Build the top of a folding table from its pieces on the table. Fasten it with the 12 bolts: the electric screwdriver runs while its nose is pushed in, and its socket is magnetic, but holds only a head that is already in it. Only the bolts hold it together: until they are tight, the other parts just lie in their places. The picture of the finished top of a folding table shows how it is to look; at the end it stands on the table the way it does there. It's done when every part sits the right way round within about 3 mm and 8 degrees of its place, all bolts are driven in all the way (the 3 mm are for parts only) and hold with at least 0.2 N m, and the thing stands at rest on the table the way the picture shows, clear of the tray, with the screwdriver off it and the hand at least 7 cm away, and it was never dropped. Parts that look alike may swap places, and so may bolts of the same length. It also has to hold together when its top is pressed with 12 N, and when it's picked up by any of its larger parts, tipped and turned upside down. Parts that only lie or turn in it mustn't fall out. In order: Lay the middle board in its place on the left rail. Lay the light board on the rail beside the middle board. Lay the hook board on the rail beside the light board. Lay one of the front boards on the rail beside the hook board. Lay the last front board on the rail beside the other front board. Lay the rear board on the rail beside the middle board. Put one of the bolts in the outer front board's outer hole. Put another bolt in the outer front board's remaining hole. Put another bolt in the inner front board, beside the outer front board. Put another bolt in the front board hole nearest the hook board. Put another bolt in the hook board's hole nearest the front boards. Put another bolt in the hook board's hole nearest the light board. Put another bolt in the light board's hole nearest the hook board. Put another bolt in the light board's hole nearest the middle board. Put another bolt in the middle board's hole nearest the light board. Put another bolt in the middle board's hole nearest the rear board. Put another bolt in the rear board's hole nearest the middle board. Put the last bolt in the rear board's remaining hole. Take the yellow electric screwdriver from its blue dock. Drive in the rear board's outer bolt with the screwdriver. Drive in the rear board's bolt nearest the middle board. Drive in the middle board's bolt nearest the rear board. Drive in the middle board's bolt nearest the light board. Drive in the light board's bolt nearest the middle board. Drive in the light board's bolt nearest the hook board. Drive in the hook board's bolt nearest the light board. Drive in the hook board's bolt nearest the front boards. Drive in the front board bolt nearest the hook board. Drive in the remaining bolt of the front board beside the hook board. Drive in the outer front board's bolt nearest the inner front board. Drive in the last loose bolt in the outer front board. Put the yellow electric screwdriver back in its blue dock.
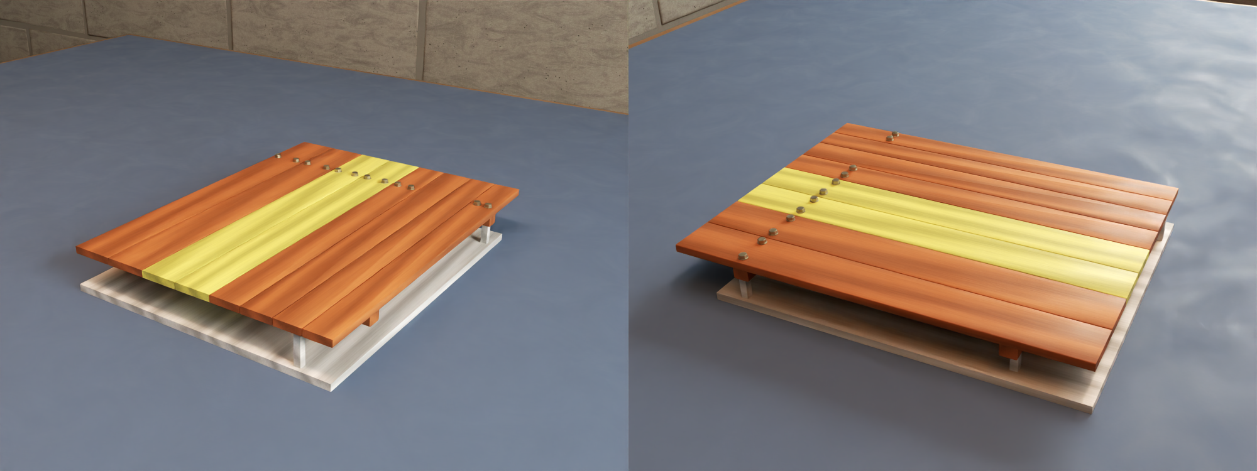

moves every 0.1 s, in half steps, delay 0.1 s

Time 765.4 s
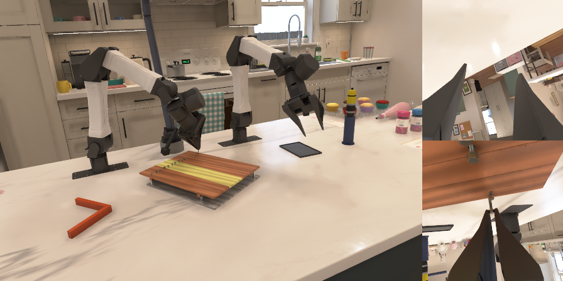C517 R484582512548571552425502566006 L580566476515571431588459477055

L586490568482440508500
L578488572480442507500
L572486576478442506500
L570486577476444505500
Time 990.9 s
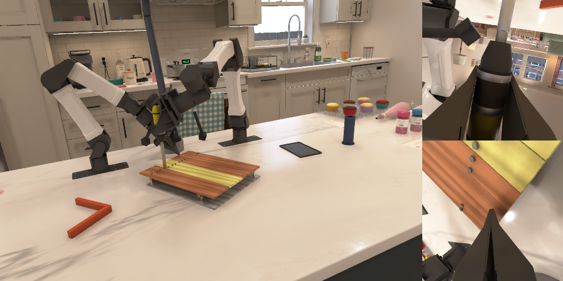C517 R465586510570572500429570509000 L450557476409540493508502400032

hold
hold
hold
hold
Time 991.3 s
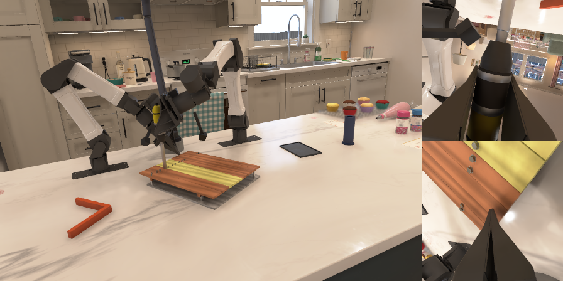C517 R465586510570572500429570509000 L450557476409540493508502400032

L535612525
hold
hold
L536612528
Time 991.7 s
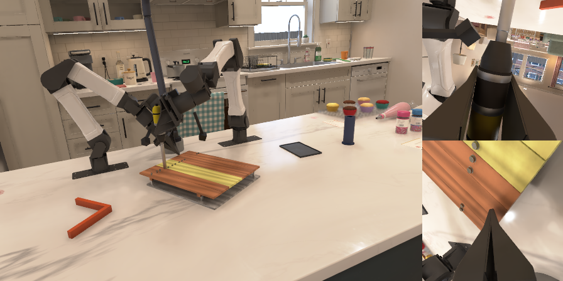C517 R465586510570572500429570509000 L450557476409540493508502400032

hold
hold
hold
L536612528
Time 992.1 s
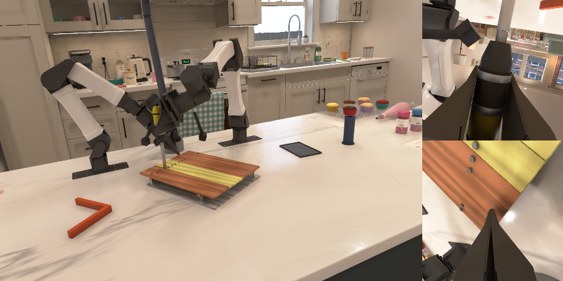C517 R465586510570572500429570509000 L450558476409540493508502400032

hold
hold
hold
hold
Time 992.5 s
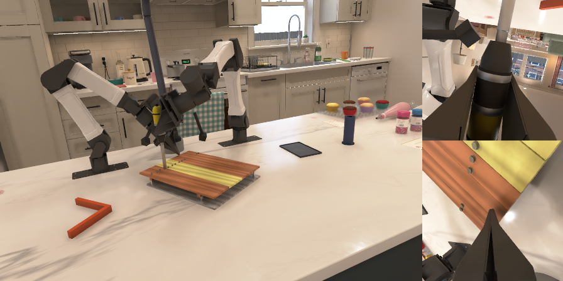C517 R465586510570572500429570509000 L450558476409540493508502400032

hold
hold
hold
hold
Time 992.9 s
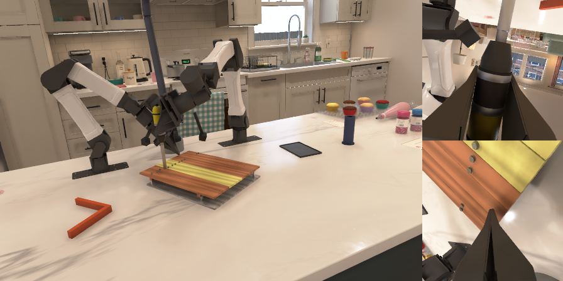C517 R465586510570572500429570509000 L450558476409540493508502400032

hold
hold
hold
hold
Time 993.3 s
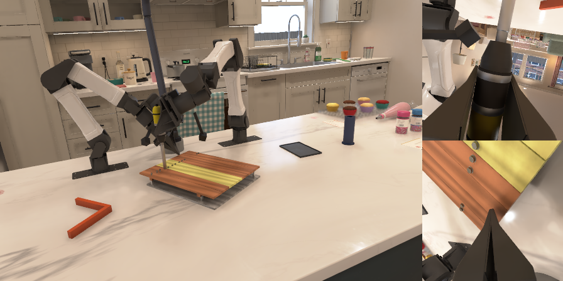C517 R465586510570572500429570509000 L450558476409540493508502400032

hold
hold
hold
hold
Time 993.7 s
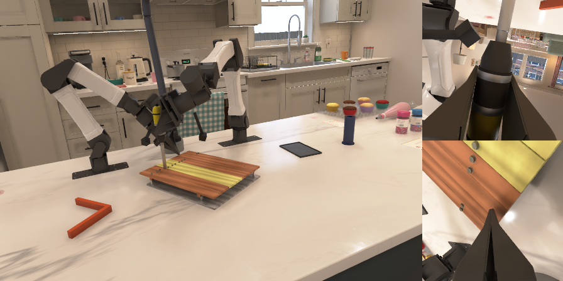C517 R465586510570572500429570509000 L450558476409540493508502400032

hold
hold
hold
hold
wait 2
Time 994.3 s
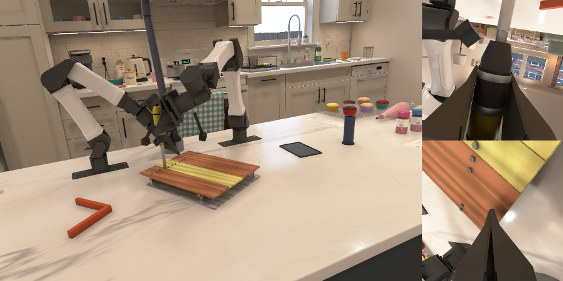C517 R465586510570572500429570509000 L450558476409540494508502400032

L532606528536488472500
L529598529533490473500
L528586522528490475500
L523570518524492480500
L516554513520494484500
L509538510514496488500
L506522507508496490500
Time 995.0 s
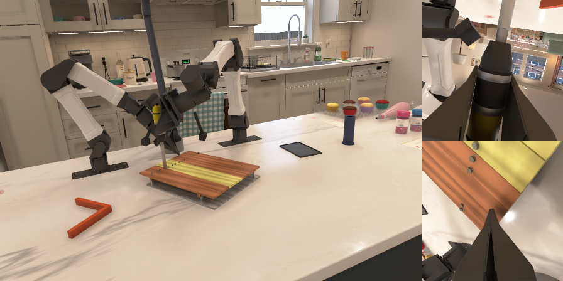C517 R465586510570572500429570509000 L450557476408539494508502400032

L503506503504498495500
L500492500498500499500
L494476500494504504500
L489458500488506508500
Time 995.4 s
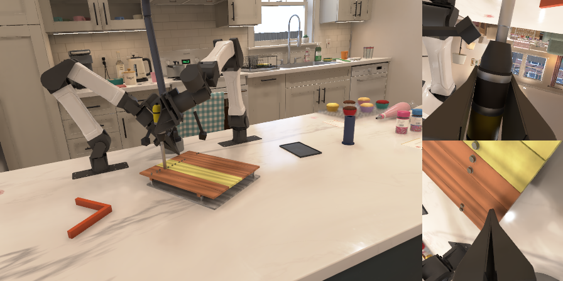C517 R465586510570572500429570509000 L450556476408539493508501400032

L486442498485508511500
L483428499479510515500
L484416496475510518500
L483408495474510520500
L480404496472512521500
hold
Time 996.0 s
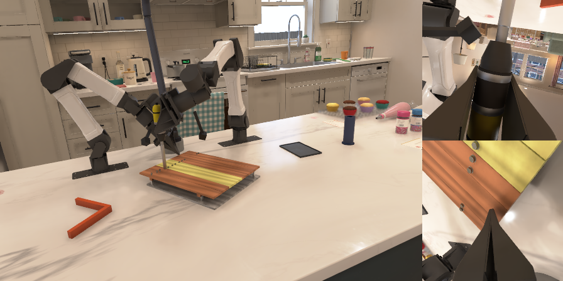C517 R465586510570572500429570509000 L450555476408538493508501400032

hold
hold
L486416496
hold
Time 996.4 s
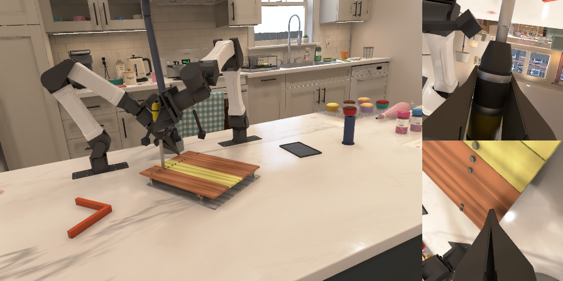C517 R465586510570572500429570509000 L449554476407537494506500400032

hold
hold
hold
hold
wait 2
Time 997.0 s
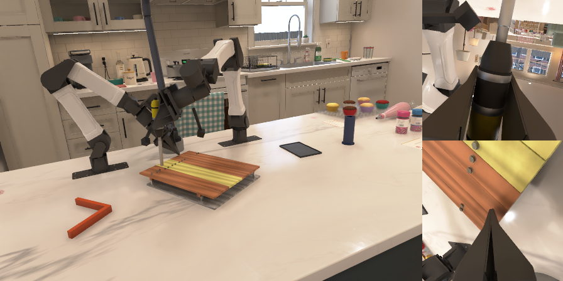C517 R465586510570572500429570509000 L449551475407536494506498400032

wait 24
L484436496482506512500
L480440490486506512500
L479450483491502507500
L481470479497500503500
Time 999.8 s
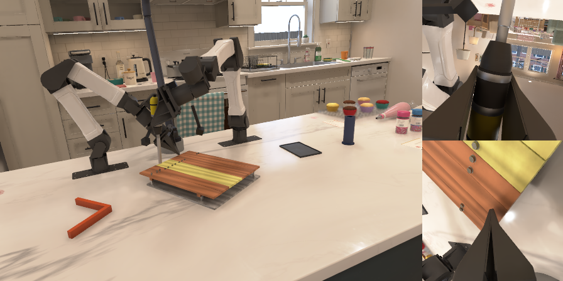C517 R465586510570572500429570509000 L448548474406535493506497400032

L484486482499500502500
L486492486498502504500
L490486492496502505500
L492478494
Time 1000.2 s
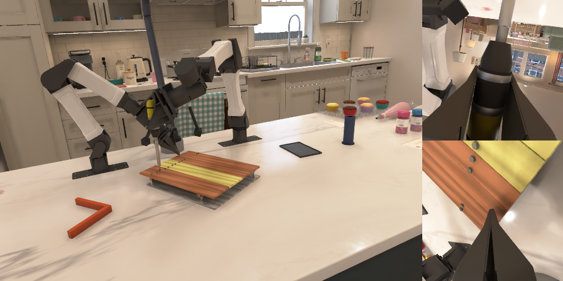C517 R465586510570572500429570509000 L446551472408538493508501400032

L491470496
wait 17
L492468499
L492466499490504509500
L488472502
L488478504492506510500
L493482501494504508500
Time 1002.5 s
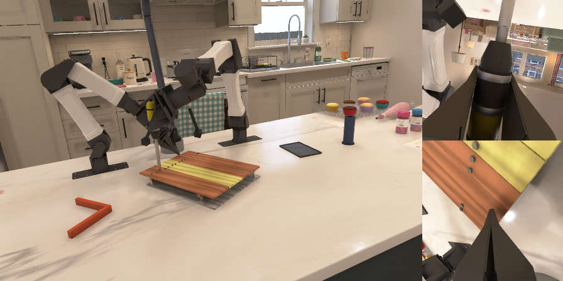C517 R465586510570572500429570509000 L446552472408538493508501400032

L490484502496504505500
L492492503497502503500
L497500503499500502500
L497502503500500500500
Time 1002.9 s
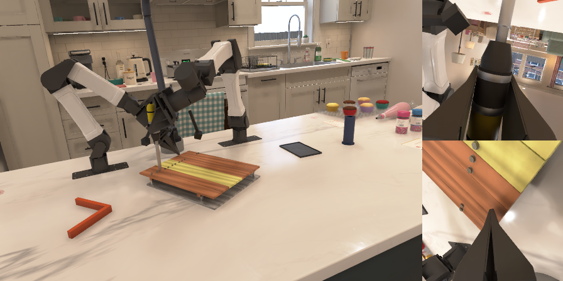C517 R465586510570572500429570509000 L446554472408539494508503400032

L497504503
L495508502501500498500
L496510500
L500512496
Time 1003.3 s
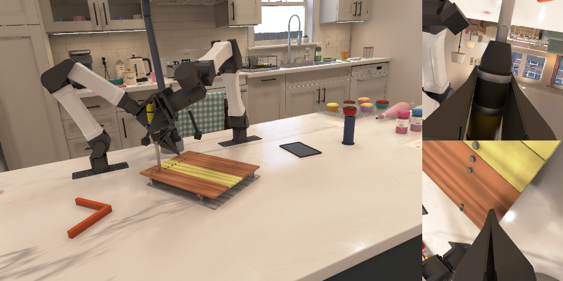C517 R465586510570572500429570509000 L446554472408538494508503400032

L502510494503500499500
L502508496503500499500
L505504498
L506502500501500498500
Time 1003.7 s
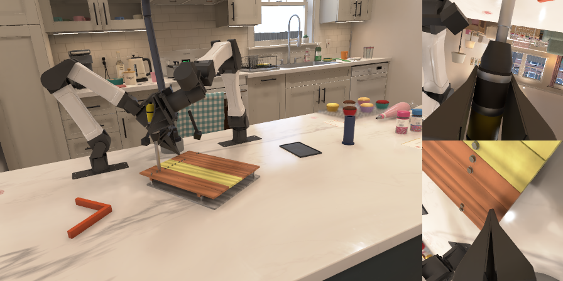C517 R465586510570572500429570509000 L446554472408538493508503400032

L507502503
L502502505
L499502508
L498506504
L500512500503498497500
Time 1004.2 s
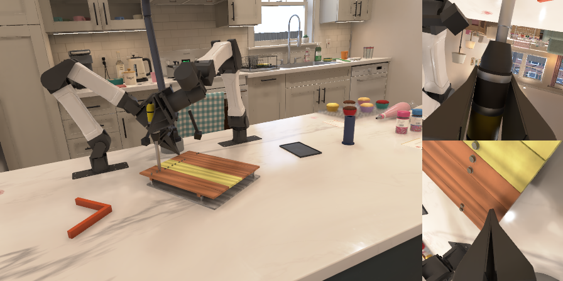C517 R465586510570572500429570509000 L446554472408538494508502400032

L504520502506498496500
L509530504509496493500
L510538506513496490500
L510544508514496488500
L511546509
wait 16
L512546507
L510540506513496490500
L511530505509496493500
L506516502506498496500
L499500502500500500500
L500492496497500501500
L501486492496500505500
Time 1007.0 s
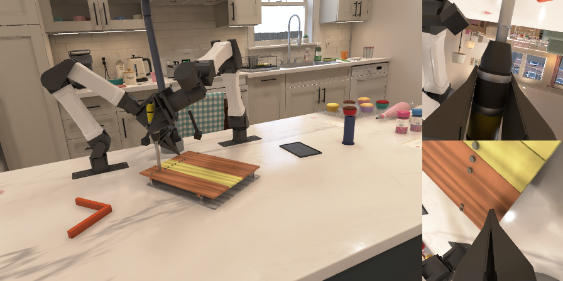C517 R465586510570572500429570509000 L446554472408538493508502400032

L502484490
L499482491493502506500
L500476494
L501474498491502505500
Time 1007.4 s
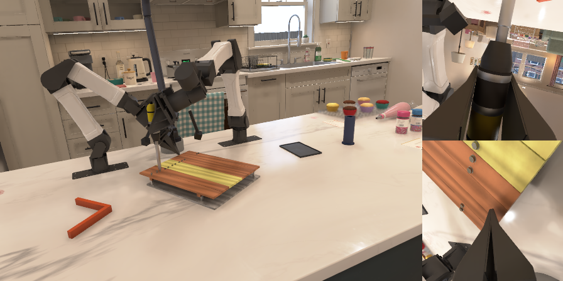C517 R465586510570572500429570509000 L447554471408538493509502400032

L495474502
L493476506
L493478501
L487482499494502504500
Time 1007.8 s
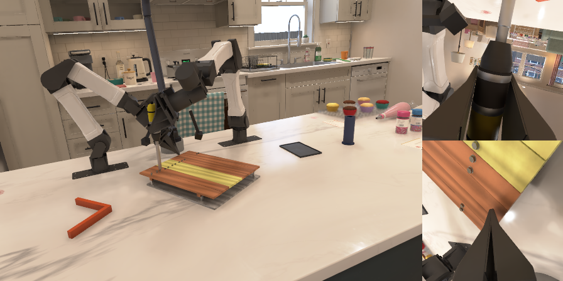C517 R465586510570572500429570509000 L446554472408538493509502400032

L488482497
L489482495496502505500
L494480493
L499480491
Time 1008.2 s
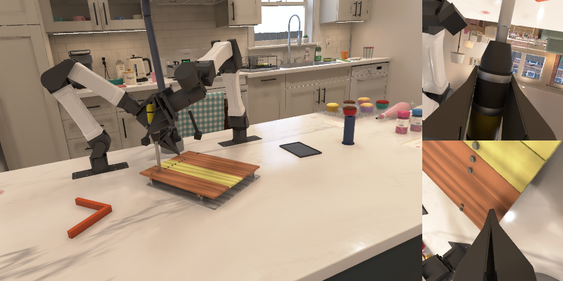C517 R465586510570572500429570509000 L446554472408538492509502400032

L498476499
L498472504493504506500
L498476506
L495484507497502503500
L500500504503500499500
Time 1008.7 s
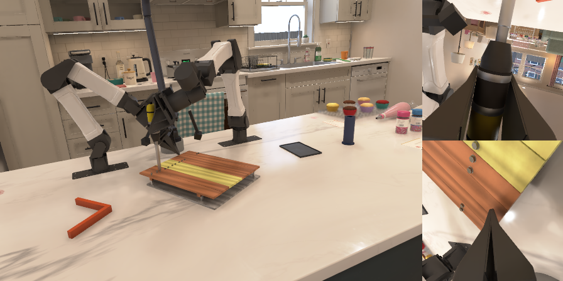C517 R465586510570572500429570509000 L446554472408538493508502400032

L506516507507498494500
L507526509509496493500
L509534510513496490500
L509538510513496490500
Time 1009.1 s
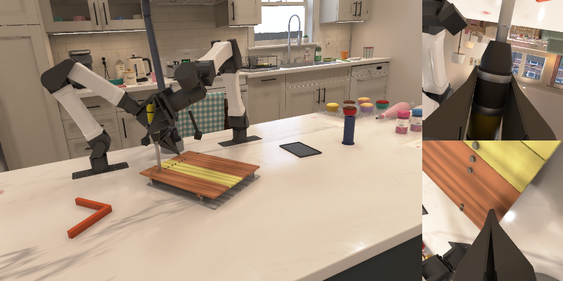C517 R465586510570572500429570509000 L446554472408539493509502400032

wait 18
L507534509
L505530509510498491500
L501516507506498496500
L498502504502500501500
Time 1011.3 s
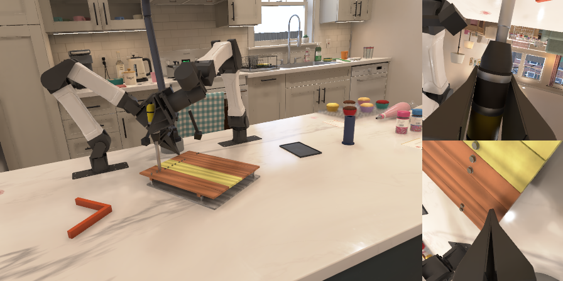C517 R465586510570572500429570509000 L446554472408539493508502400032

L497494501499500502500
L496486498497502503500
L497484497
L495482496496504505500
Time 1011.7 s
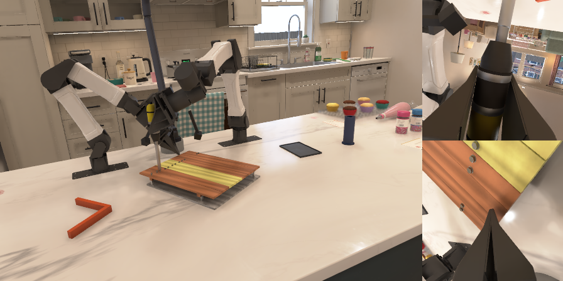C517 R465586510570572500429570509000 L446554472408538492509502400032

L498480495
L499480493
L500476496
L501474498493502506500
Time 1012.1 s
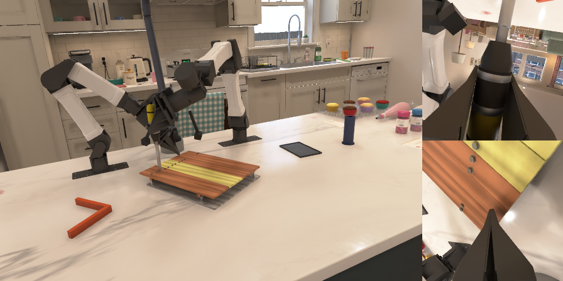C517 R465586510570572500429570509000 L447554471408538493508503400032

L500474500
L497474503491502505500
L496474505
L497474503
